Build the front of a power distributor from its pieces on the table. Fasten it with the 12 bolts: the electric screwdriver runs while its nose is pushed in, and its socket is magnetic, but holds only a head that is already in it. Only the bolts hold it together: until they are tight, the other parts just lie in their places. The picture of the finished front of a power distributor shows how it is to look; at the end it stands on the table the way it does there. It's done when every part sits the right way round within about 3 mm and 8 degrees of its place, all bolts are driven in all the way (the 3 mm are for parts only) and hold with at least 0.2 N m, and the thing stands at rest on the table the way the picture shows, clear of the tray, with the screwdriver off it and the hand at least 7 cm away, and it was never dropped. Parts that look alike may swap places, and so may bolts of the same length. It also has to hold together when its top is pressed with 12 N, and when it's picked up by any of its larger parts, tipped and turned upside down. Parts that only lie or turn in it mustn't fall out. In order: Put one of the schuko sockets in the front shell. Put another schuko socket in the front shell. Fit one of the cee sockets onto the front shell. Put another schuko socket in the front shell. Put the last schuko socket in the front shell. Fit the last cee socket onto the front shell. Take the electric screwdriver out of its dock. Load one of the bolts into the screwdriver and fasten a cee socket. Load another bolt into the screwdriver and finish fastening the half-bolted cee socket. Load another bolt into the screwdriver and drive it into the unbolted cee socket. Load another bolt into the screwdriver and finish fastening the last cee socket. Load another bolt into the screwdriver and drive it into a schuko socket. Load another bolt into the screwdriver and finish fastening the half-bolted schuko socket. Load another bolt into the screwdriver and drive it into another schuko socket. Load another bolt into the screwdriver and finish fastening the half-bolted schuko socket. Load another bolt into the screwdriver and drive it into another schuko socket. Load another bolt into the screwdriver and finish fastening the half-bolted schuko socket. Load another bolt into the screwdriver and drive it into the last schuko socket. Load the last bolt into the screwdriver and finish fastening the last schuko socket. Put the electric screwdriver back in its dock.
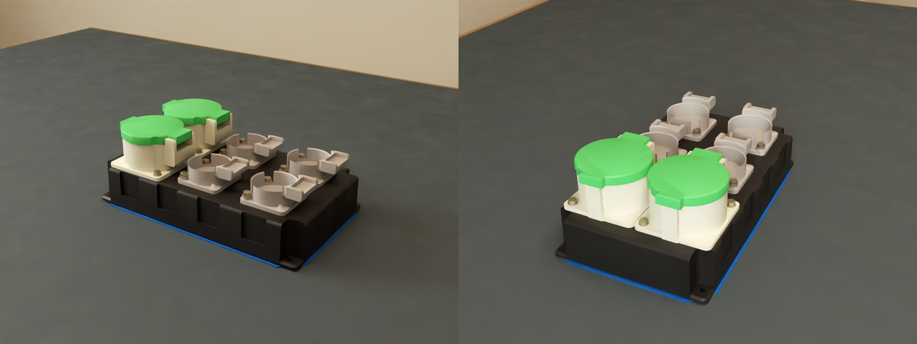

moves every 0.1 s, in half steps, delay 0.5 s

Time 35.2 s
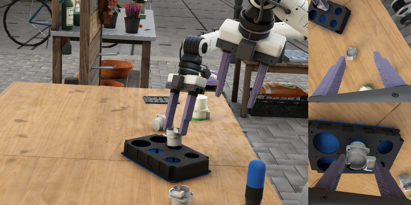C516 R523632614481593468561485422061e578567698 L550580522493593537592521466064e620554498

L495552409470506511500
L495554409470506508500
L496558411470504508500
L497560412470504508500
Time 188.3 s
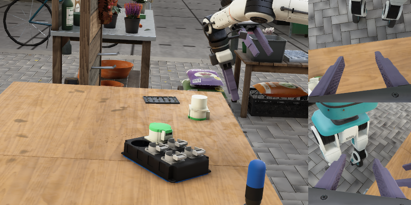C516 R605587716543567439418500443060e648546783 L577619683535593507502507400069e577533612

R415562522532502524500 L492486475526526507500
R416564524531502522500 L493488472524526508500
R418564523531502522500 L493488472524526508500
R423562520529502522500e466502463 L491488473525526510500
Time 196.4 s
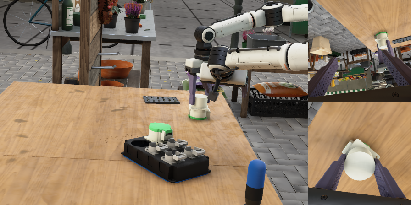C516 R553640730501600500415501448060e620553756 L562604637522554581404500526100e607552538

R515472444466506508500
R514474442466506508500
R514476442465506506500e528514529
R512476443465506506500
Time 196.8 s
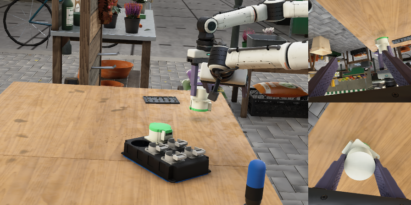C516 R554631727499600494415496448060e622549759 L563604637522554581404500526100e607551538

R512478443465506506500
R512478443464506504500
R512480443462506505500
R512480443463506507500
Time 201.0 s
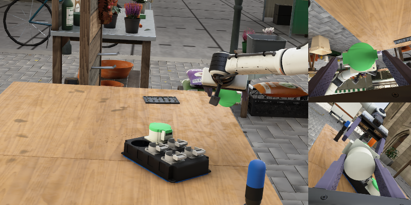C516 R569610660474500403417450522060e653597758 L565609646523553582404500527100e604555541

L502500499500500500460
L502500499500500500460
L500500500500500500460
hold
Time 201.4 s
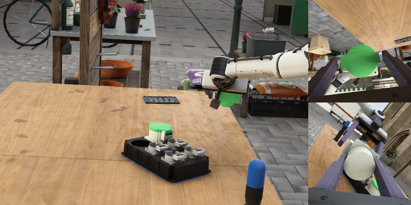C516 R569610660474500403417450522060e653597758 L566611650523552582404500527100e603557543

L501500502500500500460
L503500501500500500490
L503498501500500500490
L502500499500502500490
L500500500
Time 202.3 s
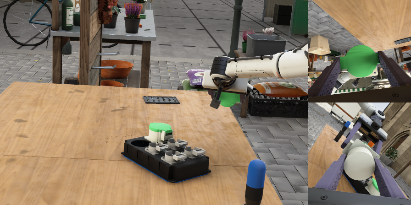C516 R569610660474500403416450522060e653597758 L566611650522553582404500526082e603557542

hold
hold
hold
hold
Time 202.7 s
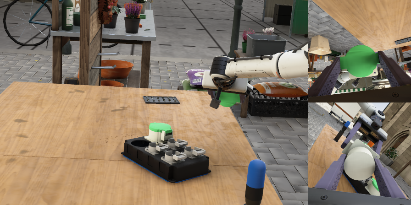C516 R569610660474500403417450522060e653597758 L566612650522553582404500527082e603557543

hold
hold
hold
R500498500500502500518
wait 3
R500502500500500500500
hold
hold
R503500505 L497494495
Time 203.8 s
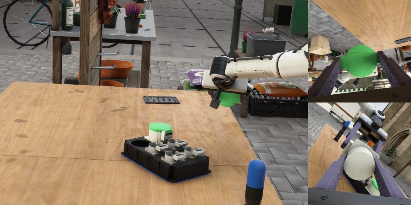C516 R569610660474501403417450522060e654597758 L566611650523552582404500527082e603557543

R504500512 L496488487
R506500521 L488482477499500503500
R510500529 L481478471496500504500
R509500527 L470480470490502512500
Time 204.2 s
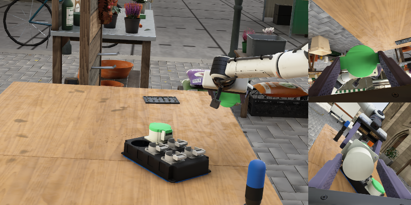C516 R569610660474500404417450523078e654597758 L566612650523553582404500527082e603557543

R505502520 L461484475485504519500e490474503
R503500510 L457488481479504521500
R500500504 L454490485476504523500
L453490485474506524500
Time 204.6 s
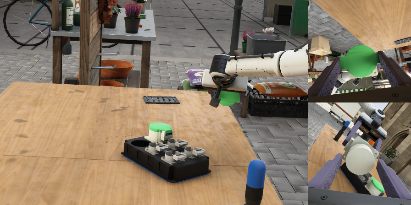C516 R570610663474500404417450523078e655596759 L565610647522554581404499527082e604556541

L450490485476506523500
L451494486476506523500
L451496486474508524500
L451496486473508522500
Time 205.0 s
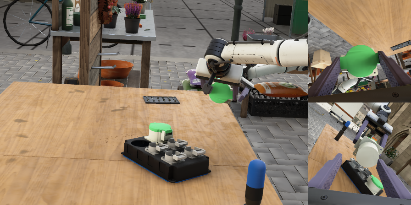C516 R571610667474500404417450523078e657596761 L557606642517565574405491530082e602551542

L450496485472508520500
L450498485474508520500
L452496484474510520500
L452498484471510519500e474476537
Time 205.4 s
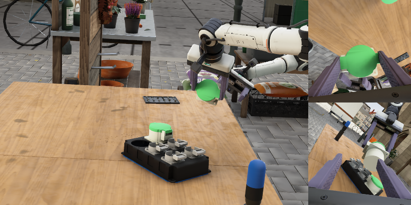C516 R571610667474500404417450523078e657596761 L547605638507581559409481537082e597547546

Re499498503 L452498484470510517500
L452498484470510517500e474480542
L454502483470510515500
L450494485470510515500
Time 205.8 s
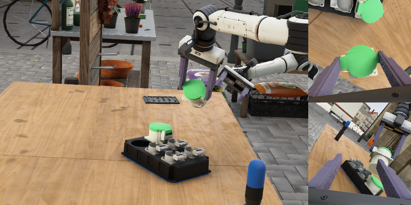C516 R571610667474500404417450523078e657596761 L536605635496592540415476547082e591544553

L451500482469510513500
L449500483469510513500
L452502484469512513500
L454502483468512511500
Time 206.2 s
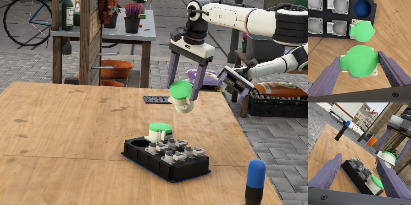C516 R571610667474500404417450523078e657595761 L526605631487597519423478559082e585540562

L454504483467510510500
L452506484467510510500
L454508485467510510500
L460512486470508508500
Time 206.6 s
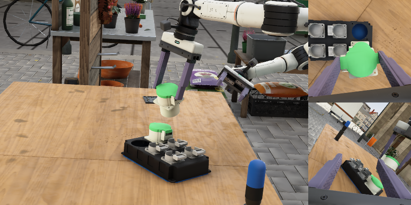C516 R571610667474500404417450523078e657595761 L514605627477597496430486570082e580537573

L468520489478506504500
L481534494486504503500
L491544495492502502500
L497548499
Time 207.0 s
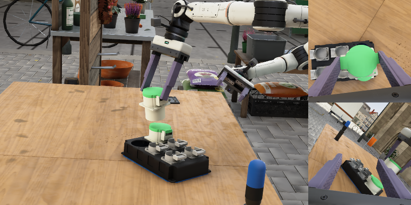C516 R571610667474500404417450523078e657595761 L504607624469592475436500577082e577537586

L500544500
L500534500
L500522500
L501510502
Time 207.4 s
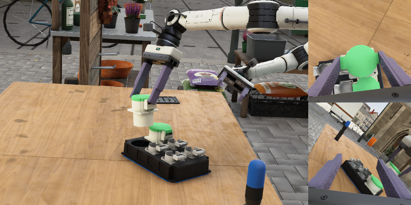C516 R571610667474500404417450523078e657595761 L497612621464585461440511579082e576541597

hold
hold
hold
hold
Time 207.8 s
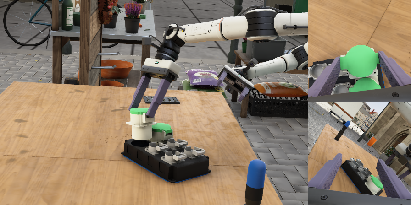C516 R571610667474500404417450523078e657595761 L496621621464584460440512579082e576546600

hold
L500498500498500501500
hold
hold
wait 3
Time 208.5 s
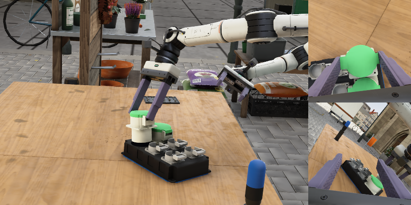C516 R571610667474500404417450523078e657595761 L496623621464584460440512579082e576547600

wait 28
L502500499502500499500
L501504497
L503508496
L501510497
L501508497
L500504500
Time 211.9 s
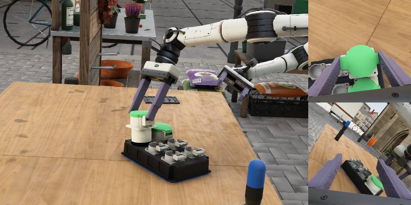C516 R571610667474500404417450523078e657595761 L496623621464584459440512579082e576547600

L499502503
L498500505
L496500506
L496500506
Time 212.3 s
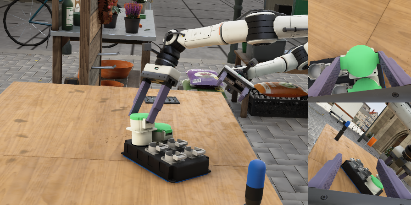C516 R571610667474500404417450523078e657595761 L496625621464584460440512579082e576548600

L497500504504500503500
L500502500507500505500
L501502497510500506500
L501502497511500508500
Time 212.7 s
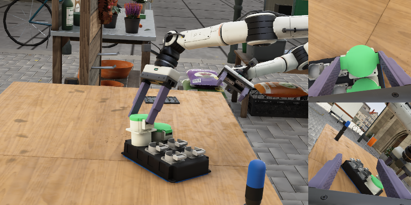C516 R571610667474500404417450523078e657595761 L496626621464584460440512579082e576549601

L503502496509500509500
L501502497508502507500
L501504497507500505500
L501506497504500504500
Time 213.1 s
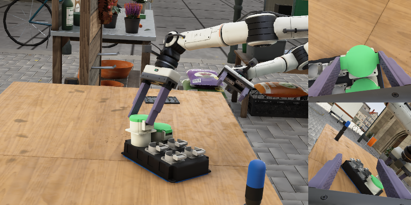C516 R571610667474500404417450523078e657595761 L496627621463585462440509579082e576549600

L502508499
L502508499
L502508499
L502510499
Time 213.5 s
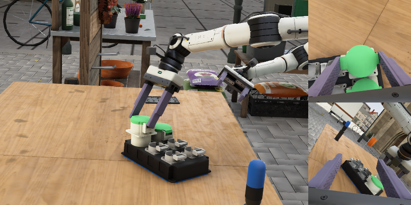C516 R571610667474500404417450523078e657595761 L497627620459585467440501580082e577548592

L500510500
L500508500
L500508500
L501510502
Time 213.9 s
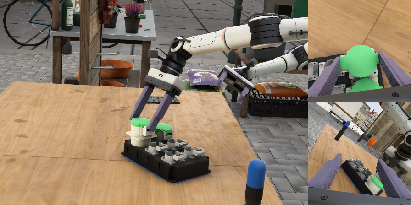C516 R571610667474500404417450523078e657595761 L497630620457585468440499580082e577549590

L501510502500500500500
L500508500
L500508500
L500508500
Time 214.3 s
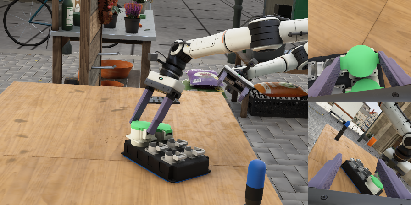C516 R571610667474500404417450523078e657595761 L497632619457585468440499580082e577551590

L500510500
L500508500
hold
hold
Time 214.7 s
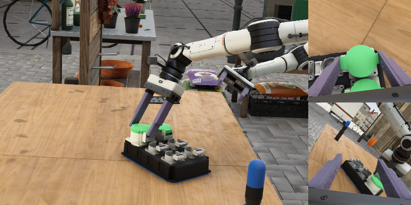C516 R571610667474500404417450523078e657595761 L497635619458585468440499580082e577552591

hold
hold
hold
hold
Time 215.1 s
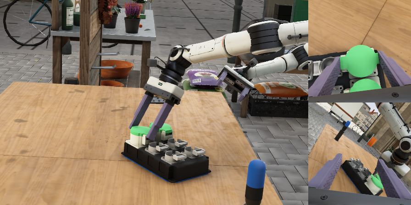C516 R571610667474500404417450523078e657595761 L497636619458585468440500580082e577553592

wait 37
L500504500500500500514
L500504500500500500512
hold
hold
hold
L503494501
L504490504
L508480507
L514468511
L517458512
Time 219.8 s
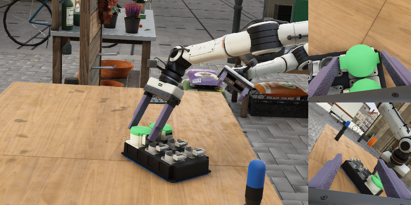C516 R571610667474500404417450523078e657595761 L497637620458585468440500580094e577553592

L520452513e498468487
L517448512
L512446510
L507456505
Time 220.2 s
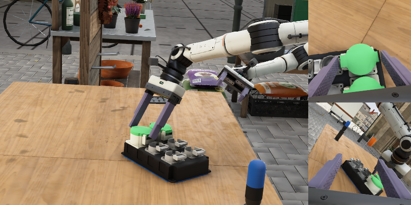C516 R571610667474500404417450523078e657595761 L498635620458585468440500580094e577552591

L503468501
L500482500
L500494500
hold
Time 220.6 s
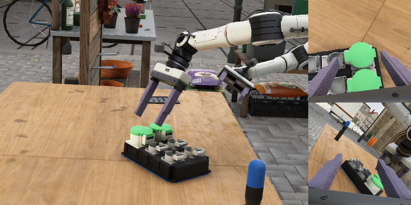C516 R571610667474500404417449523078e657594761 L502624623457585469440499580094e577546588

hold
hold
hold
hold
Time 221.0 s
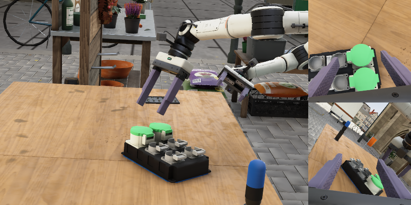C516 R571610667474500404417450523078e657594761 L503617624458585469440499580094e577542586

hold
L501500497 B504500505
R499500489500496500500 L505500482500498500500 B513500517
R496502473500492500500 L506502454500492500500 B526501534
R494502456500488500500 L511504432500488500500 B539502549
R496502451502488499500 L518504424500488500500 B547502560
R500500460502488499500 L522502436500490500500e518490455 B552503566
R505500473500492500500e480502481 L521500456500492500500 B552503567
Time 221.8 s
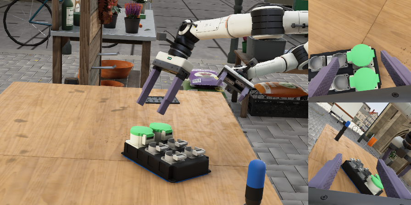C516 R571610667474500403417449522078e656594761 L503616623458585468439500580094e577542586

R504502485500496500500 L512500479 B549503564
R501502497 L502502499e497498504 B543502556
R497494513500504500500e507498514 L487496520499502498500 B534502543
R494500528500510500500 L475500539499508498500e476500532 B521501528
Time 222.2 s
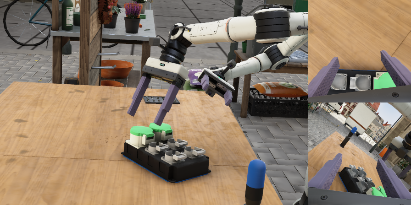C516 R555610647495500400414449504078e621595754 L498617590465584460424499565094e576542566

R487502542500512500500e520506541 L463500556500512500500 B508500512
R487496546500514500500 L459494565501512502500e465500546
R492500542500512500500 L465498560500510500500
R490496525 L473496536498508501500
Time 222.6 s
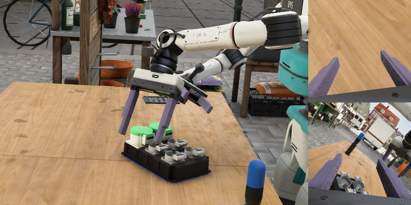C516 R539610623518500402415450484078e580594741 L496617555474585453412499547094e576541547

R495502509500502500500 L489504514
R499500503
R501500502
hold
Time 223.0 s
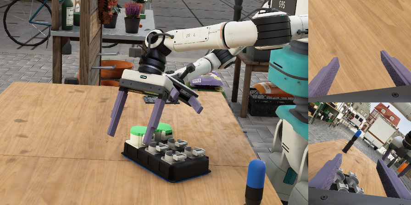C516 R533610625515501401414450486078e574595744 L489617557474585454413500549094e570542552

hold
hold
hold
hold
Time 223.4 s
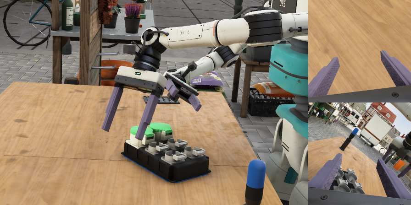C516 R532610628512501401414450489078e576594747 L485617562473585454414500552094e567542556

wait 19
R499500503503500501500 L503498496
R499500507505500502500 L511492490503496501500
R499500516510502506500 L525484479507490501500
R499500525519502511500 L539474465513486503500
R498500532525502514500 L550468453515482504474
